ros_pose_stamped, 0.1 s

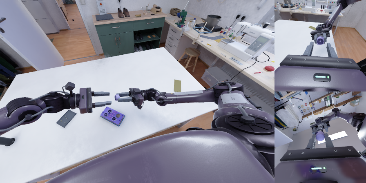R 404 -20 252, -1 94 34, -97 -9 24, 30. L 404 35 272, 1 -94 -35, -100 0 -2, 46. Base. Camera 124 -24 664, 56 -19 -81, -33 -95 0
right_pose: {position: {x: 0.4038, y: -0.0197, z: 0.2522}, orientation: {x: -0.352, y: 0.454, z: 0.650, w: 0.498}}
right_gripper: {position: 0.0303}
left_pose: {position: {x: 0.4040, y: 0.0351, z: 0.2721}, orientation: {x: 0.577, y: -0.583, z: 0.410, w: 0.399}}
left_gripper: {position: 0.0460}
base: {forward: 0.0000, left: 0.0000, turn_left: 0.000}

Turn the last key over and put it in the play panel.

right_pose: {position: {x: 0.4038, y: -0.0197, z: 0.2522}, orientation: {x: -0.353, y: 0.454, z: 0.649, w: 0.498}}
right_gripper: {position: 0.0255}
left_pose: {position: {x: 0.4036, y: 0.0324, z: 0.2699}, orientation: {x: 0.577, y: -0.583, z: 0.410, w: 0.399}}
